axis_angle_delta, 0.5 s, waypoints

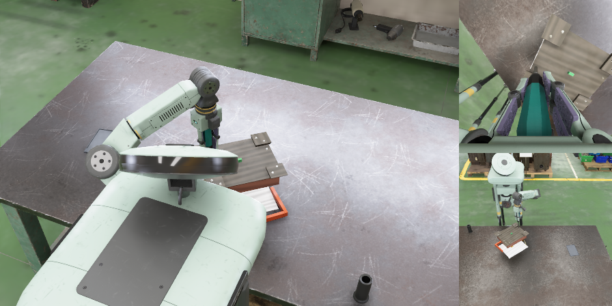R 571 140 317, -1 0 -100, 90 -45 -1, 27. Base. Camera -529 -410 1448, 67 29 -69, 39 -92 -1

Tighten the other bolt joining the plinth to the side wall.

position: 0.1 0.1 0.1; rotation: -0.06 0.00 -1.00 5.6; gripper: 0.0
base: 0.0 0.0 0.0
